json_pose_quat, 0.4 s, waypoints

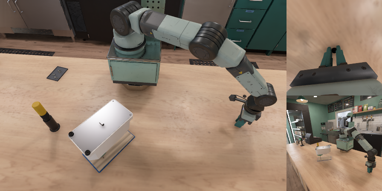R 263 540 13, 0 0 -100, -91 41 0, 17. Camera 726 97 756, -62 -5 -78, -8 100 1
{"arm": {"position": [0.263, 0.540, 0.013], "rotation": [0.001, 0.545, -0.839, 0.001], "gripper": 0.017}}

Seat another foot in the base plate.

{"arm": {"position": [0.267, 0.526, 0.068], "rotation": [0.000, 0.524, -0.852, 0.001], "gripper": 0.011}}
